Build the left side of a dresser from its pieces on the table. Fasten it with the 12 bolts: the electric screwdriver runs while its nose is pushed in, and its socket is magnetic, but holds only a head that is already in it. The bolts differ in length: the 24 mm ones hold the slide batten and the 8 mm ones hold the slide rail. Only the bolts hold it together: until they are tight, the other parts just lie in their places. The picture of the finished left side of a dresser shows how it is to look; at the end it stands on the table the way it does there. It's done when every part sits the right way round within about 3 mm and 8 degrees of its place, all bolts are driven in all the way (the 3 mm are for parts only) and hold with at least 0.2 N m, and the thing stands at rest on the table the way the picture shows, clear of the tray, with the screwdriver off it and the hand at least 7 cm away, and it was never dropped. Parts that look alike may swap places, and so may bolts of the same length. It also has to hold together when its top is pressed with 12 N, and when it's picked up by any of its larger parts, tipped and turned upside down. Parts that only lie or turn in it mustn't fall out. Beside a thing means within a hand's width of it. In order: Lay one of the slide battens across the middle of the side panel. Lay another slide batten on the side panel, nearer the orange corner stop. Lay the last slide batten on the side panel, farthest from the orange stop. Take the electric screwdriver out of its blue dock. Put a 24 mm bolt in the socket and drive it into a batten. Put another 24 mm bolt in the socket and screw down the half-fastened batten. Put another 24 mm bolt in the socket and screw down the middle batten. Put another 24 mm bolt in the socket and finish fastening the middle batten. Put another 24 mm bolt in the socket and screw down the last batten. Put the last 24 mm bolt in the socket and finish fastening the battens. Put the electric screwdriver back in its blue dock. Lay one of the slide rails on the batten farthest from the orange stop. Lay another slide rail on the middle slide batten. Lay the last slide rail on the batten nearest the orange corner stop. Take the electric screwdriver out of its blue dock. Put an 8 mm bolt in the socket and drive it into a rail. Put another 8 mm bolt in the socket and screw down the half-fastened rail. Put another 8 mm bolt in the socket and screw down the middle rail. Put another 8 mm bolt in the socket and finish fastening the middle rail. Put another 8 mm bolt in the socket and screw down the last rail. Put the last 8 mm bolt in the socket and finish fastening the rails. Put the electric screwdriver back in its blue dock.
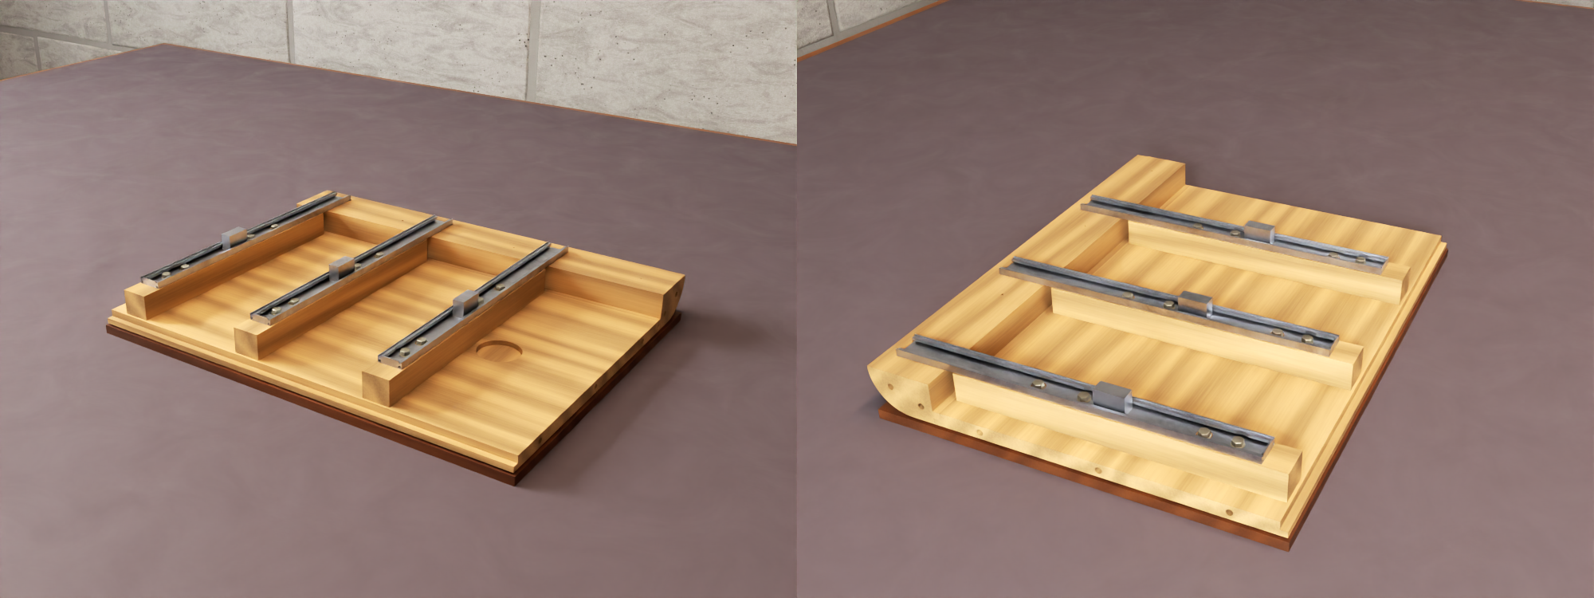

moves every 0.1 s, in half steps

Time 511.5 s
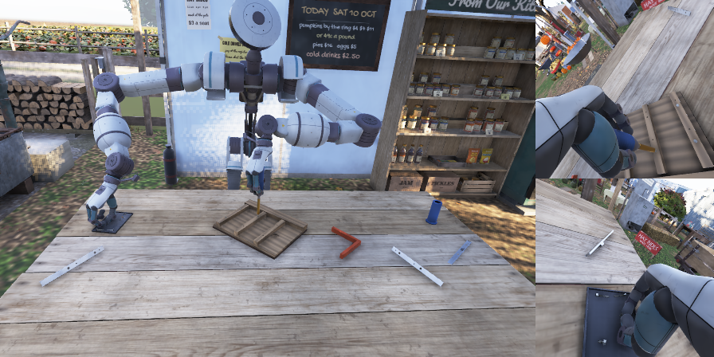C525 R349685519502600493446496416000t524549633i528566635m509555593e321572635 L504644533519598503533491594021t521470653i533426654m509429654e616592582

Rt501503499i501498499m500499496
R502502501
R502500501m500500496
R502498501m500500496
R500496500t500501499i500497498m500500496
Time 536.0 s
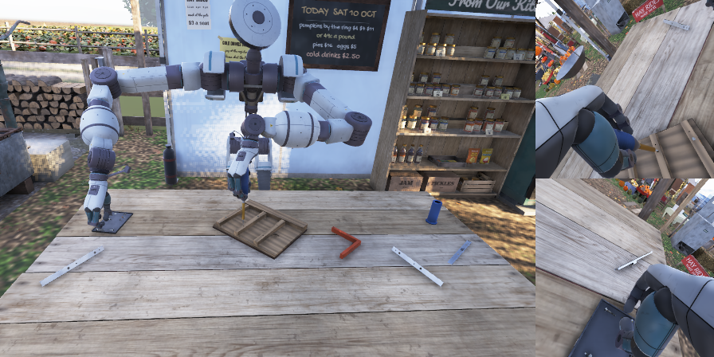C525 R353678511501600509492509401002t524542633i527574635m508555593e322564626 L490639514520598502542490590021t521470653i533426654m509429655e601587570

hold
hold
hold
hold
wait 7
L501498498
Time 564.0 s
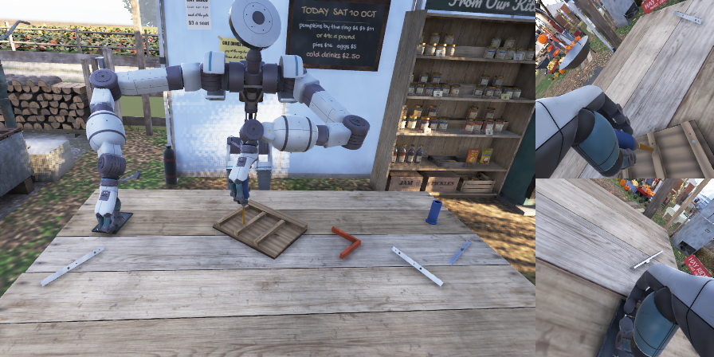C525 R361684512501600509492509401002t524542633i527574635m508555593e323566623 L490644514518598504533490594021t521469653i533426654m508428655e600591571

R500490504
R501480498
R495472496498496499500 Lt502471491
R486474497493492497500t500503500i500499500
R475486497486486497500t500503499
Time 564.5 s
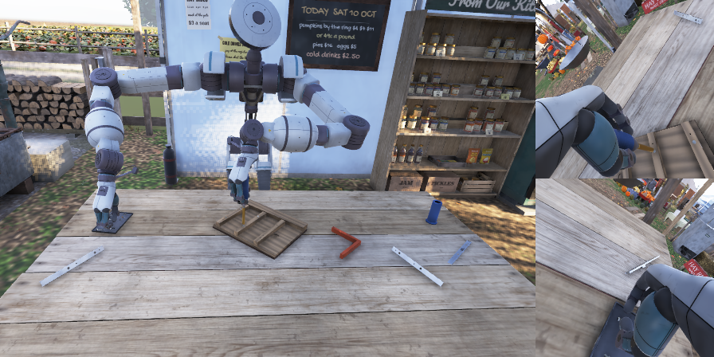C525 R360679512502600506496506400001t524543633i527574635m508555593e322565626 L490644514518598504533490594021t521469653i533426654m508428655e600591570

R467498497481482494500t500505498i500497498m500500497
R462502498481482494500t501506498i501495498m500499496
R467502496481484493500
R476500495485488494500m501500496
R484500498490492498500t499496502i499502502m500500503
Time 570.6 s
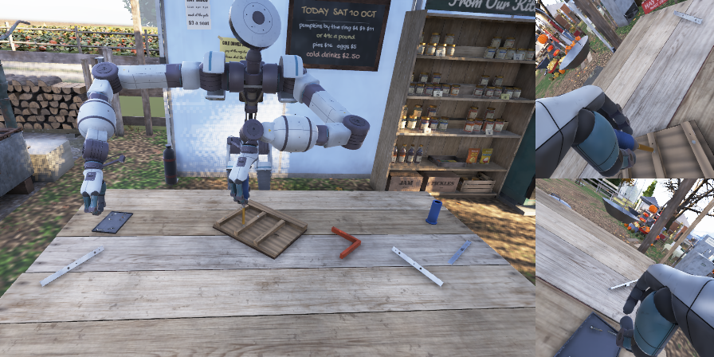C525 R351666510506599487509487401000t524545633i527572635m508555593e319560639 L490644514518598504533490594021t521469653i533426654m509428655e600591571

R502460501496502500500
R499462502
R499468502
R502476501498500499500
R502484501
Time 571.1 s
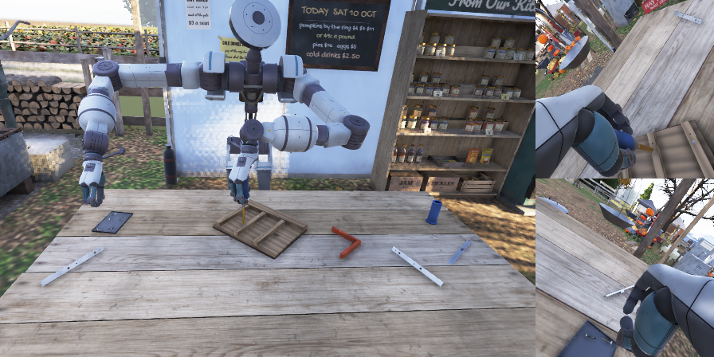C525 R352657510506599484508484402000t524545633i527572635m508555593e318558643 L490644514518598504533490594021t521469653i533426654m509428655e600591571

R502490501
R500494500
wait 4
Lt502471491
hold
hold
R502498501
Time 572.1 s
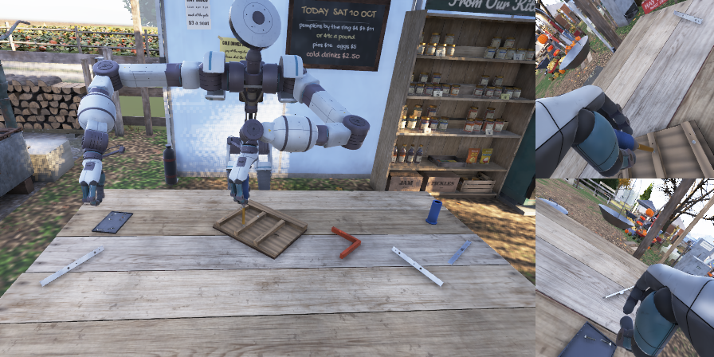C525 R352656510506599484508484402000t524545633i527572635m508555593e318558644 L490644514518598504533490594021t520469653i533426654m509428655e600591571

R503498499
R504498495499500502500
R505496493499498502500
R507496492
R508494490499498502500
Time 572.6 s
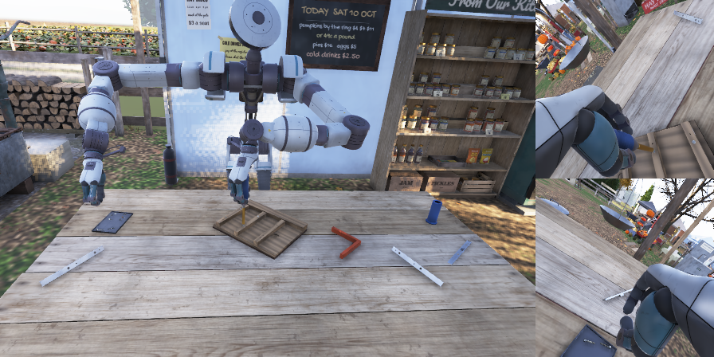C525 R353655509506599484509484402000t524545633i527572635m508555593e318558643 L490644514518598504533490594021t520469653i533426654m509428655e600591570

R511494489499498502500
R513494490501496503500
R513494488501496503500
R516494487499496502500
R517492485499496502500
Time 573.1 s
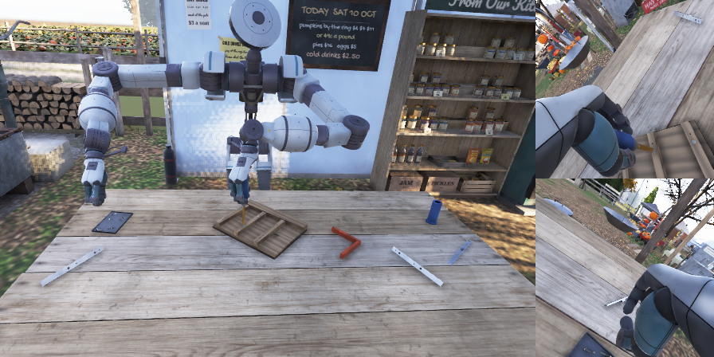C525 R356654506504599484513484402000t524545633i527572635m508555593e319559640 L490644514518598504533490594021t520469653i533426654m509428655e600591570

R519492484499496502500
R520492482499496502500e504512484
R522494483501494503500 Le501496498
R524496484501494503500e504514484
R525488480499496502500 Le500490500
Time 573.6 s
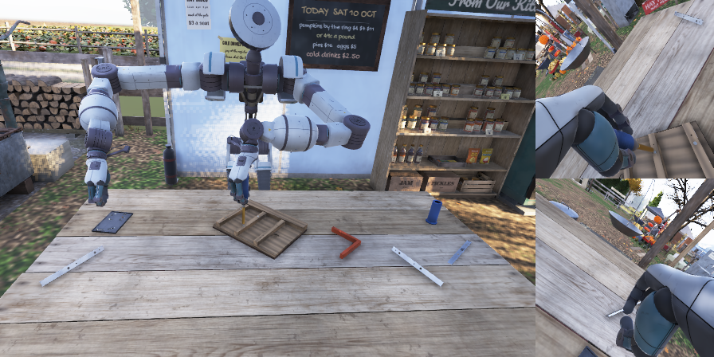C525 R361651501503599484517484403000t524545633i527572635m508555593e319560636 L490643513518598504533490594021t520469653i533426654m509428655e600591570

R526502489501496503500e503520486
R525488480497494501500 Le500492500
R527502487e505526487
R525488480498496499500
R527506491502496501500e506534490
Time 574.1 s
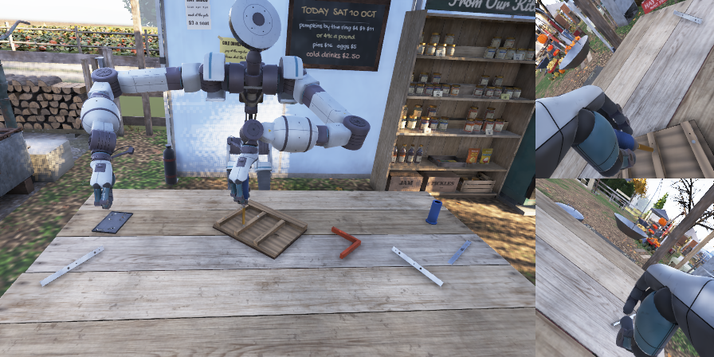C525 R369651497503599484522484404000t524545633i527572635m508555593e320565632 L490645514518598505533489594021t520469653i533426654m509428655e600592570

R527494485500496500500
R525504491500496500500e506532491
R526514493
R519500490500496500500e506532496
R516494491e507530499
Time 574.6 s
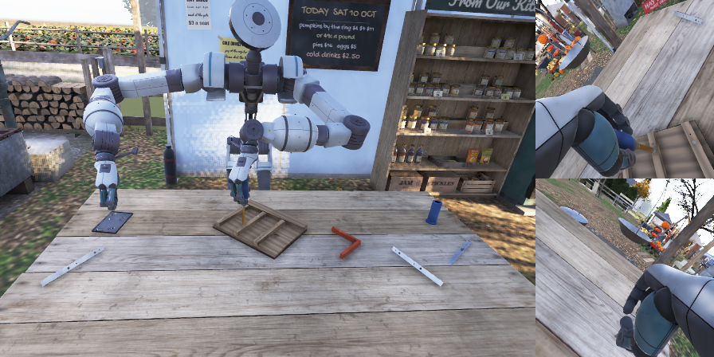C525 R374650494503599484524484404000t524545633i527572635m508555593e322572630 L490644514518598504533490594021t520469653i533426654m509428655e600591570

R513506499501498498500e506536500
R513510501e506536502
R508502497501500498500e505532504
R504500500501500498500e506530507
R500506504501500496500e505532509
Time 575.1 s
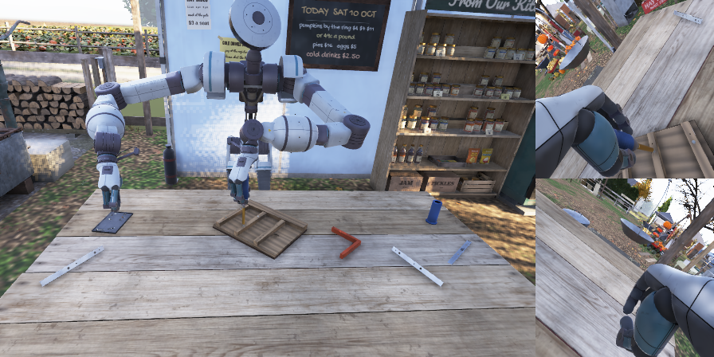C525 R377651494505599485525484404000t524545633i527572635m508555593e323580630 L490644514518598505533490594021t520469653i533426654m509428655e600591570

R496504505e504532512
R491506507503502499500e504532512
R488504508503504499500e505530515
R486504509501504498500e505530519
R482506512501504498500e504530521
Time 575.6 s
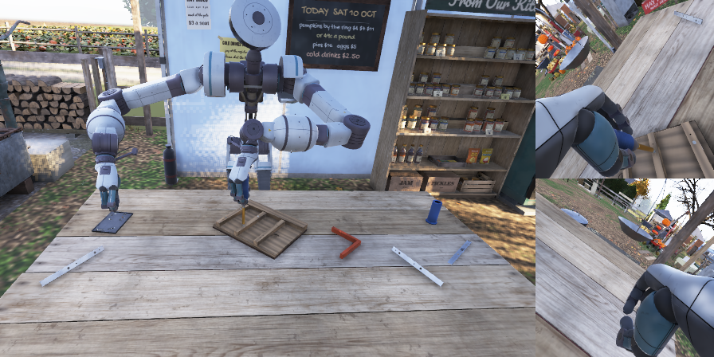C525 R374652496507599486523485404000t524545633i527572635m508555593e324588634 L490644514518598504533490594021t520469653i533426654m509428655e600591570

R480508513e504528521
R477506515503504499500e504526521
R474504516503504499500e504522523
R473506519503504499500e503522525
R471506519502504501500e503520525
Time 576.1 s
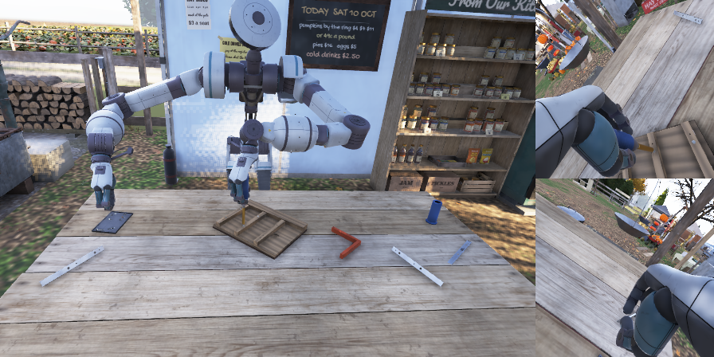C525 R368654500508599488519486403000t524545633i527572635m508555593e325594640 L490644514518598504533490594021t520469653i533426654m509428655e600591570

R469504518502506501500e503518525
R469504518e503516525
R471504519503504499500e503516525
R471506519503504499500e502514522
R471504519502506501500e502510522
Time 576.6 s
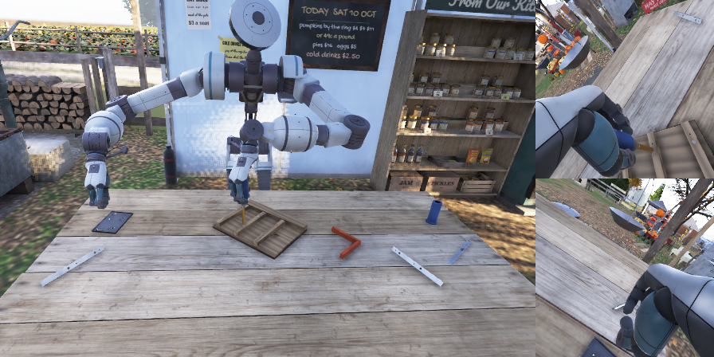C525 R360655505508599489515488402000t524545633i527572635m508555593e326599647 L490644514518598504533490594021t520469653i533426654m509428655e600591570

R474502518e501508520
R476500516502504501500e502508518
R478504517
R480502513502504501500e500504515
R482500512
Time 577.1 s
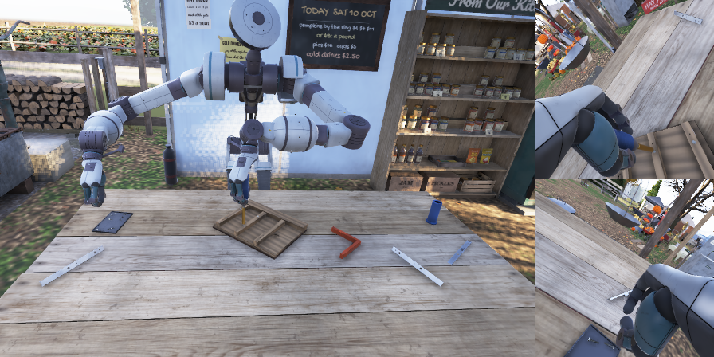C525 R354656509507599490512489401000t524545633i527572635m508555593e326600652 L490644514518598504533490594021t520469653i533426654m509428655e600591570

R486502509502502501500
R489500506e501504507
R491500505
hold
hold
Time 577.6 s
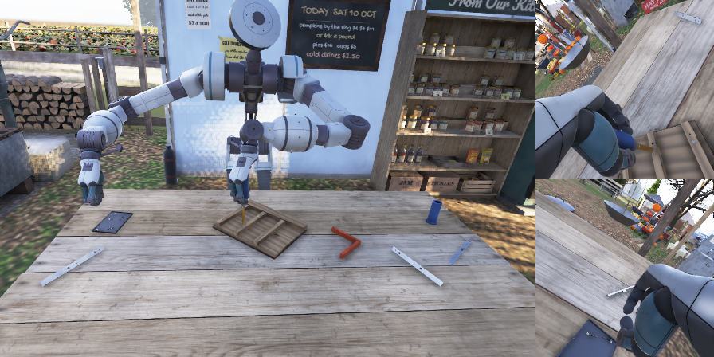C525 R352656510507599490511490401000t524545633i527572635m508555593e326601653 L490644514518598504533490594021t520469653i533426654m509428655e600591570

hold
R499500502
hold
R500500500500502500500
hold
R500504500
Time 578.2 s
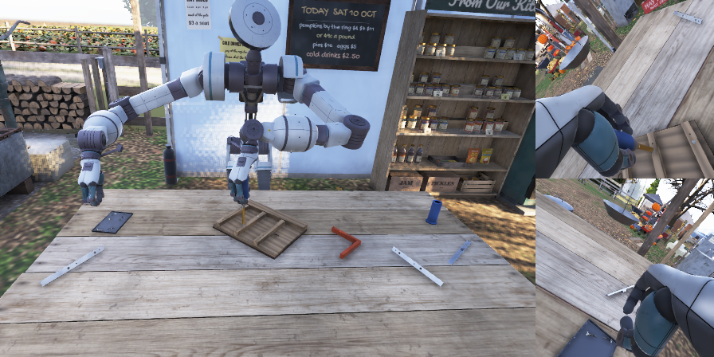C525 R352656510507599490511490401000t524545633i527572635m508555593e326601654 L490644514518598504533490594021t520469653i533426654m509428655e600591570

R499514502
R499530502
R497546501
R498558499
R499566497
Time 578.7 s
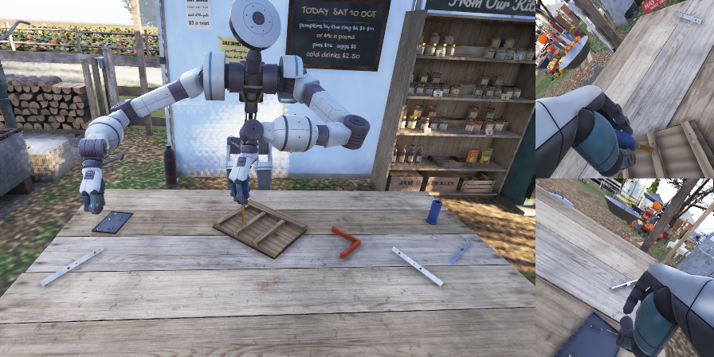C525 R351665510507599491511490401000t524545633i527572635m508555593e328605654 L490644514518598504533490594021t520469653i533426654m509428655e600591570

R501566498
R502560501
R502548501
R501534503
R501520503
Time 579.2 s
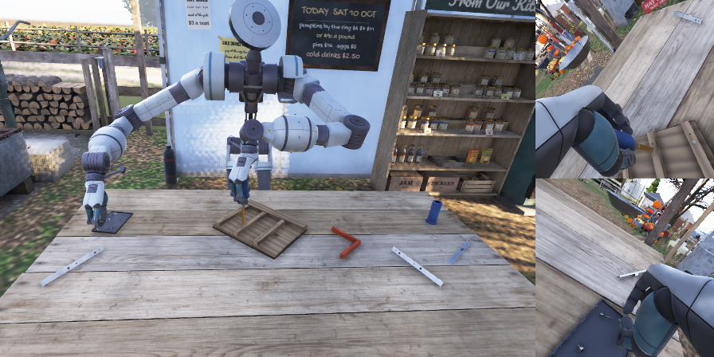C525 R352679510507599491510490401000t524545633i527572635m508555593e331612653 L490644514518598504533490594021t520469653i533426654m509428655e600591570

hold
R500502500
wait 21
Lt501471491
hold
hold
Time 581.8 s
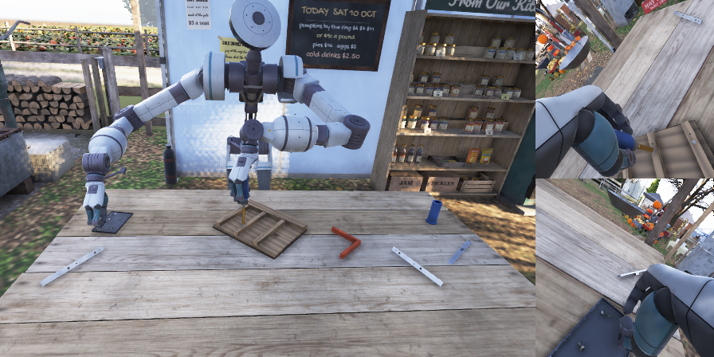C525 R352680510507599490510490401000t524545633i527572635m508555593e332613653 L490644514518598504533490594021t520469653i533426654m509428655e600591570

hold
hold
hold
hold
Lt502471491
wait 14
R502502501
R512506503
R524512505
R532516506
R533518504
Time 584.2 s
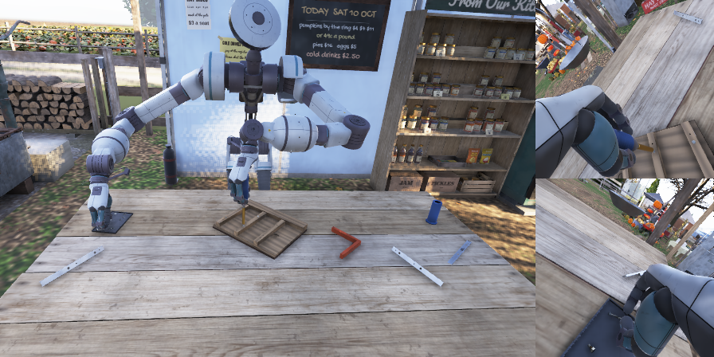C525 R356682511507599490510490401000t524545633i527572635m508555593e333615654 L490644514518598504533490594021t520469653i533426654m509428655e600591570

R523516501
R515514500
R506512500
R502510501
hold
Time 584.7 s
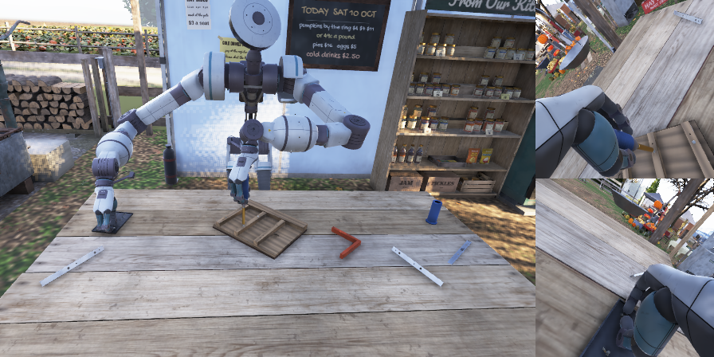C525 R359685511507599490510490401000t524545633i527572635m508555593e335618654 L490644514518598504533490594021t520469653i533426654m509428655e600591570

hold
hold
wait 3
Rt500503501i500496500
Rt500504500i500495500
Rt500504500
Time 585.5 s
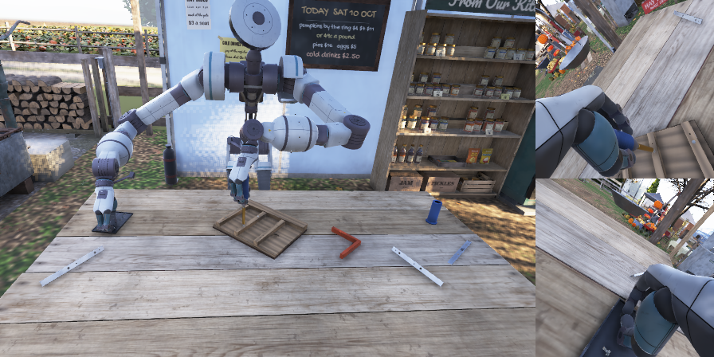C525 R359685511507599490510490401000t524548633i527569636m508555593e335618654 L490644514518598504533490594021t520469653i533426654m509428655e600591570

Rt500504500i500496500
Rt500499501i500499500
Rt501501500i501497499m500500498
Rt501501499i501497498m500499496
Lt503471491
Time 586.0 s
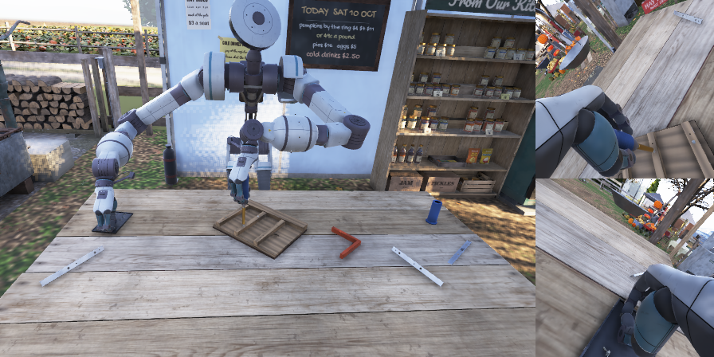C525 R359685511507599490510490401000t524550632i528566635m509554590e335618654 L490644514518598504533490594021t520469653i533426654m509428655e600591570

Rt500502499m500500496
R500500500m500500496
R499498502m500500496
R499494502m500500496
hold
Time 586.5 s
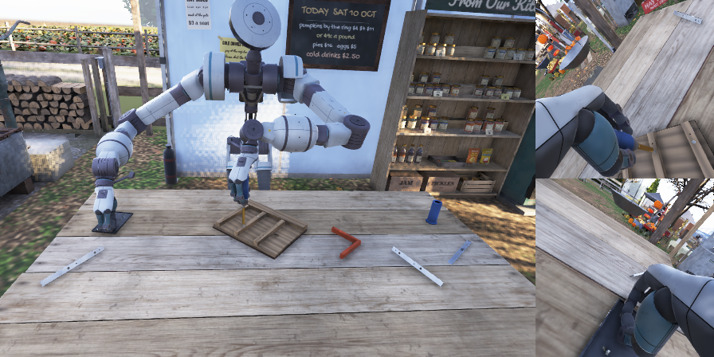C525 R359685511507599490510490401000t524550632i528566635m509554584e335618654 L490644514518598504533490594021t520469653i533426654m509428655e600591570

R502494501m500501497
R502496501
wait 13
Lt502471491
Rt501502499
hold
hold
hold
hold
hold
hold
hold
Ri500498499
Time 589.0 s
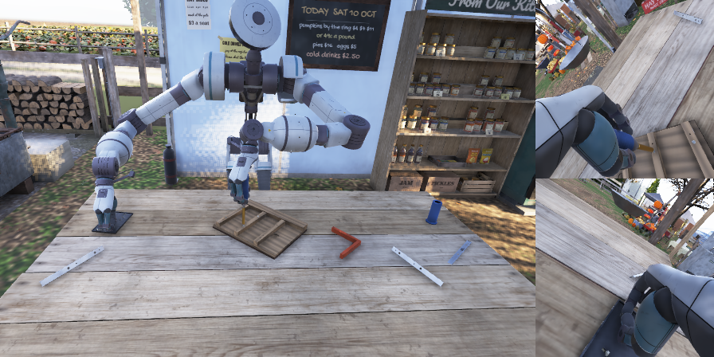C525 R359684511507599490510490401000t524550632i528566635m509555582e334617654 L490644514518598504533490594021t520469653i533426654m509428655e600591570

hold
hold
hold
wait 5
R500498500 L500496500
R500484500 L500484500
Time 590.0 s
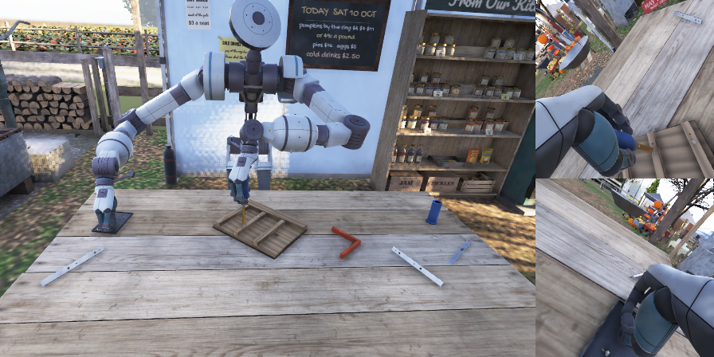C525 R359684511507599490510490401000t524550632i528566635m509555582e334617654 L490644514518598504533490594021t520469653i533426654m509428655e600591570

R502468501 L499468502500502500500
R509448499497502497500 L491452505500508500500
R519440501497502490500 L479446509500514500500
R540446507493504480500 L461446510500524500500
R561464514490508470500 L452450511501532498500e480468479
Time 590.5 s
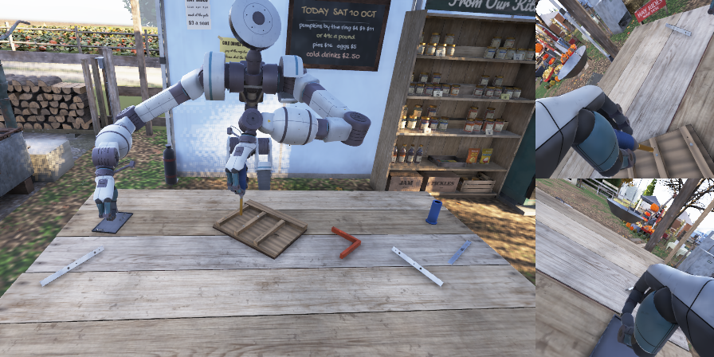C525 R364672512513598487508486401000t524550632i528566635m509555582e333614656 L486633515518598502542490590021t520469653i533426654m509428655e599586568

R572482518489510463500 L447452513503536499500
R575482517487510463500 L445448513502538501500
R573482516488508461500 L445450513502538501500
R572482514490508461500 L445450515500538500500e471470480
R569484510492506460500 L442452516500536500500
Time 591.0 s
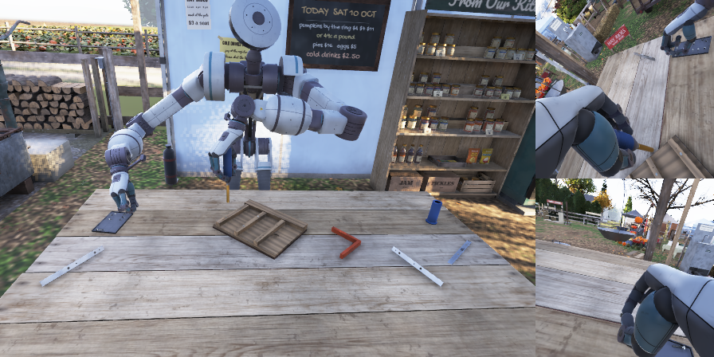C525 R384666515542587476494477403000t524550632i528566635m509555582e341627666 L472621518519598497569489571021t520469653i533426654m509428655e592579562

R569486510494504461500 L440454515502536501500
R569486510497502460500 L440456515502538501500
R571484511497500458500 L442454516502538501500
R568484514499500459500e541542516 L447454515500536500500e462472483
R565486515499500459500 L449458514500534500500
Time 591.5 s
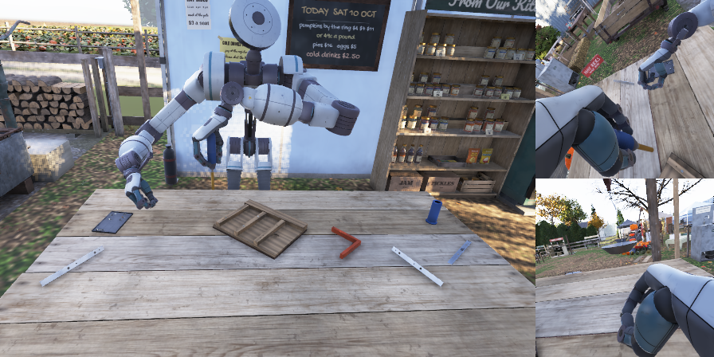C525 R401662518567569473484478404000t524550632i528566635m509555582e350637671 L458611521518598492587488547021t520469653i533426654m509428655e581572557

R563488514501498460500 L459470512502528501500
R564488513503496460500 L468482509502520501500
R563486510505496461500 L484500502500512500500
R564486508507494460500 L496512500
R564486508507494460500 L502512501
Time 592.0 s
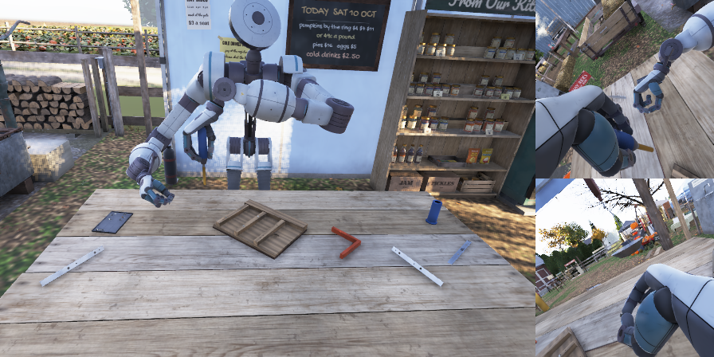C525 R420657522589540477480489403000t524550632i528566635m509555582e361647672 L450607523516598488595488529021t520469653i533426654m509428655e576571555

R564486508509492461500
R564490506510492463500
R562492505510492463500
R562492505510492463500
R560490507510490463500
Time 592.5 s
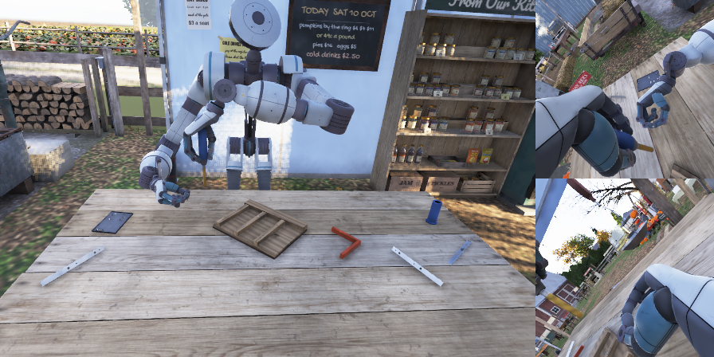C525 R436653524599510486485504401000t524550632i528566635m509555582e373656671 L450608523516598488595488530021t520469653i533426654m509428655e576572555

R558488506510492470500
R556486505508494475500
R551478501504496484500
R546476497
R535476494
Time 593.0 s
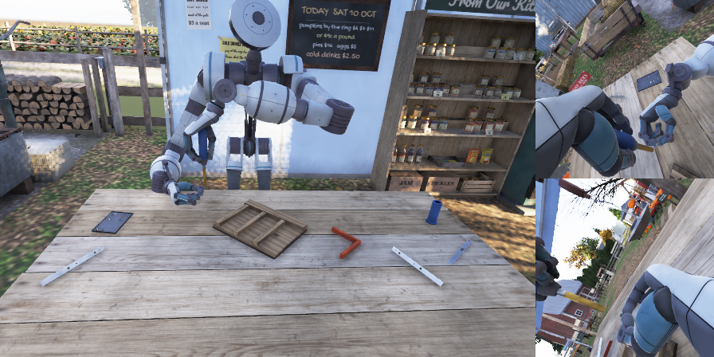C525 R450647525599492491492512401000t524550632i528566635m509555582e381661668 L450608523516598488595488530021t520469653i533426654m509428655e576572555

R525482497
R512490498
hold
hold
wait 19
L499500502
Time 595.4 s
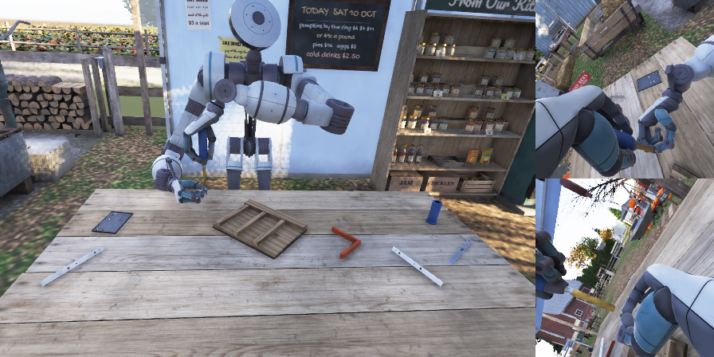C525 R454645524599492491492512401000t524550632i528566635m509555582e380660667 L450608523516598488595488530021t520469653i533426654m509428655e576572555

L500502504
L502506505
L504508506
L503508503
L501506503
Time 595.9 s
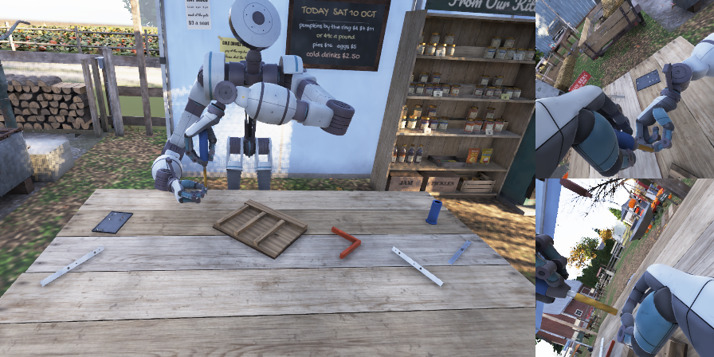C525 R454645524599492491492512401000t524550632i528566635m509555582e380660667 L451610524516598488595488530021t520469653i533426654m509428655e577573556

L499504502
L499504502
L499504502
L502504501
L502502501
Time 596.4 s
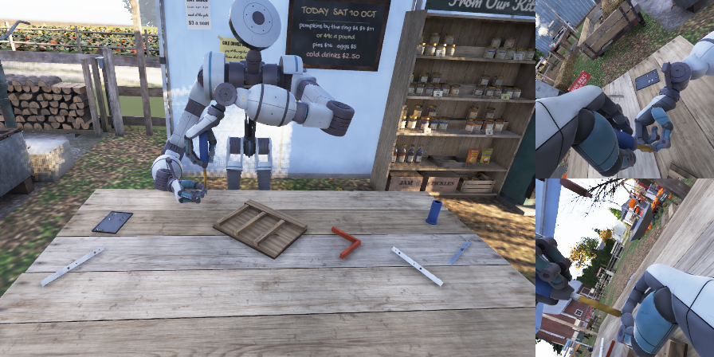C525 R454645524599492491492512401000t524550632i528566635m509555582e380660667 L451611524516598488595488530021t520469653i533426654m509428655e577574556

L500500500m500512494
hold
hold
hold
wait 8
Lt503471491
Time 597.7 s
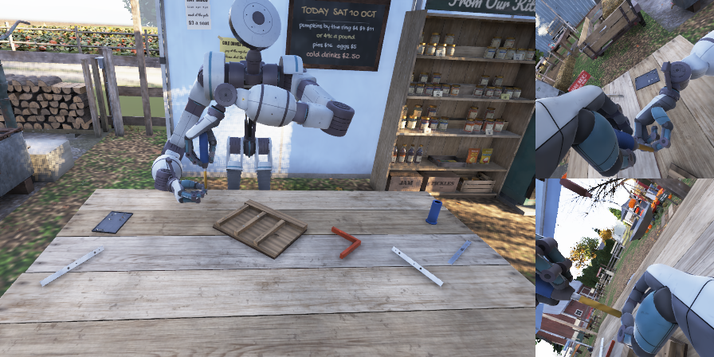C525 R454645524599492491492512401000t524550632i528566635m509555582e380660667 L451611524516598488595488530021t520469653i533426654m510428655e577574556

hold
hold
hold
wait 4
L500500500
L500502500
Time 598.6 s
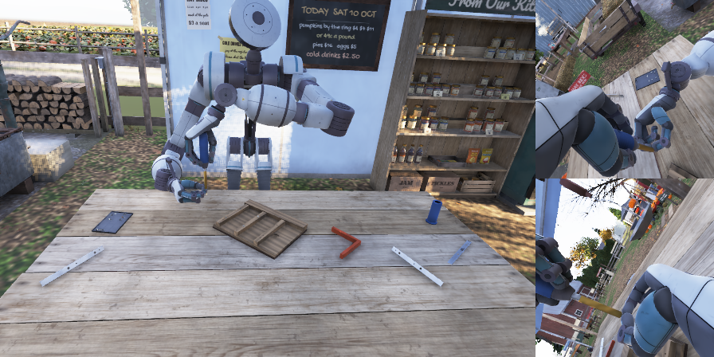C525 R454645524599492491492512401000t524550632i528566635m509555582e380660667 L451612524516598488595488530021t521469653i533426654m510428655e577574556

L499504502
L499504502
L499506502
L497510501
L497510501
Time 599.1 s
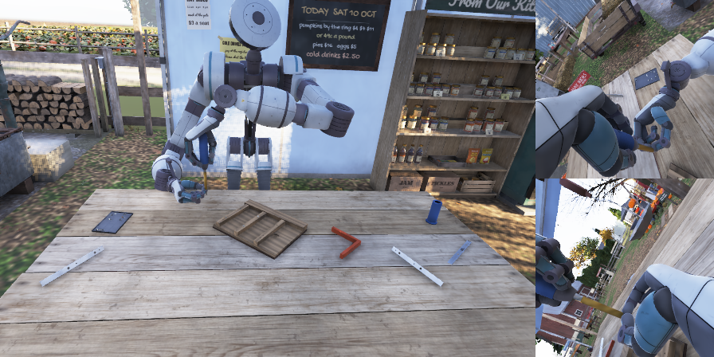C525 R454645524599492491492512401000t524550632i528566635m509555582e381661667 L450613524516598488595488530021t521469653i533427654m510428654e577575556

L499510502m499511495
Li498514495
R502494501
L500504500
hold
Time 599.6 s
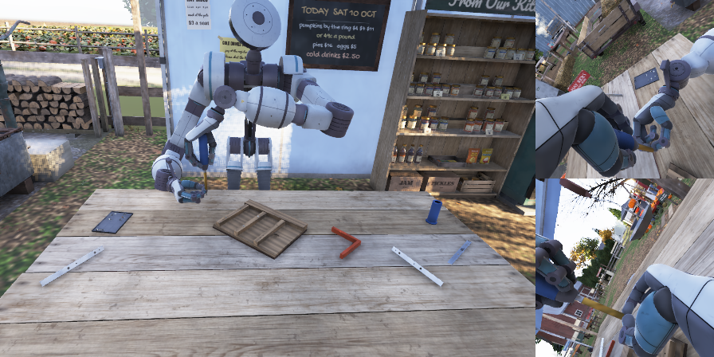C525 R454645524599492491492512401000t522549632i528567635m509555582e381661667 L450613524517598488595487530021t521469653i533427654m510428654e577575556

hold
hold
hold
Rt504503499
hold
